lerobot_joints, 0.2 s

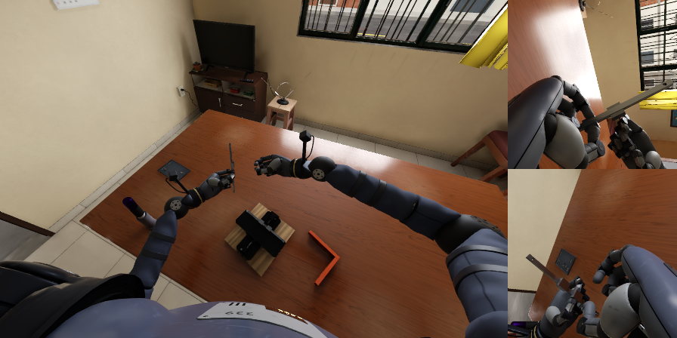R joints 57 35 -76 102 79 -27 86, 500 75 252, -31 92 -23, 88 18 -44, 15, tips 17 26 106, 17 68 108, 6 44 74, -10 40 66, -21 39 59. L joints -11 15 1 110 86 -38 52, 491 139 216, 30 -92 24, -87 -16 47, 3, tips 18 -34 106, 18 -60 108, 6 -45 63, -10 -43 56, -22 -41 51. Torso joints 753. Base. Head 9 50. Camera 126 13 700, 63 10 -77, 16 -99 0
{"right_j1.pos": 57.3, "right_j2.pos": 35.1, "right_j3.pos": -76.4, "right_j4.pos": 101.6, "right_j5.pos": 79.2, "right_j6.pos": -27.3, "right_j7.pos": 86.2, "right_grip.pos": 16, "right_thumb_x.pos": 17.1, "right_thumb_y.pos": 25.7, "right_thumb_z.pos": 106.4, "right_index_x.pos": 17.5, "right_index_y.pos": 68.0, "right_index_z.pos": 107.9, "right_middle_x.pos": 6.2, "right_middle_y.pos": 43.7, "right_middle_z.pos": 74.4, "right_ring_x.pos": -9.9, "right_ring_y.pos": 40.1, "right_ring_z.pos": 65.7, "right_little_x.pos": -21.4, "right_little_y.pos": 38.9, "right_little_z.pos": 59.4, "left_j1.pos": -11.4, "left_j2.pos": 15.5, "left_j3.pos": 1.4, "left_j4.pos": 110.4, "left_j5.pos": 85.9, "left_j6.pos": -38.3, "left_j7.pos": 52.0, "left_grip.pos": 3, "left_thumb_x.pos": 17.7, "left_thumb_y.pos": -34.2, "left_thumb_z.pos": 106.2, "left_index_x.pos": 18.0, "left_index_y.pos": -60.4, "left_index_z.pos": 107.9, "left_middle_x.pos": 6.4, "left_middle_y.pos": -44.6, "left_middle_z.pos": 63.0, "left_ring_x.pos": -9.9, "left_ring_y.pos": -42.9, "left_ring_z.pos": 56.3, "left_little_x.pos": -21.8, "left_little_y.pos": -41.4, "left_little_z.pos": 51.4, "t1.pos": 752.7, "forward.pos": 0.0, "left.pos": 0.0, "turn_left.pos": 0.0, "pan.pos": 9.3, "tilt.pos": 50.0}

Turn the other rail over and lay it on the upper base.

{"right_j1.pos": 57.2, "right_j2.pos": 34.7, "right_j3.pos": -76.3, "right_j4.pos": 102.3, "right_j5.pos": 75.5, "right_j6.pos": -27.0, "right_j7.pos": 91.3, "right_grip.pos": 16, "right_thumb_x.pos": 16.9, "right_thumb_y.pos": 26.3, "right_thumb_z.pos": 106.4, "right_index_x.pos": 17.5, "right_index_y.pos": 68.1, "right_index_z.pos": 107.8, "right_middle_x.pos": 6.2, "right_middle_y.pos": 43.7, "right_middle_z.pos": 74.5, "right_ring_x.pos": -10.0, "right_ring_y.pos": 40.2, "right_ring_z.pos": 65.4, "right_little_x.pos": -21.6, "right_little_y.pos": 39.5, "right_little_z.pos": 59.5, "left_j1.pos": -14.1, "left_j2.pos": 10.5, "left_j3.pos": -2.7, "left_j4.pos": 111.2, "left_j5.pos": 90.1, "left_j6.pos": -30.6, "left_j7.pos": 46.8, "left_grip.pos": 0, "left_thumb_x.pos": 19.2, "left_thumb_y.pos": -46.9, "left_thumb_z.pos": 99.8, "left_index_x.pos": 20.6, "left_index_y.pos": -48.5, "left_index_z.pos": 101.5, "left_middle_x.pos": 6.4, "left_middle_y.pos": -44.8, "left_middle_z.pos": 63.7, "left_ring_x.pos": -10.3, "left_ring_y.pos": -42.3, "left_ring_z.pos": 56.7, "left_little_x.pos": -21.5, "left_little_y.pos": -41.4, "left_little_z.pos": 51.4, "t1.pos": 751.0, "forward.pos": 0.2, "left.pos": 0.0, "turn_left.pos": 0.0, "pan.pos": 9.2, "tilt.pos": 50.0}
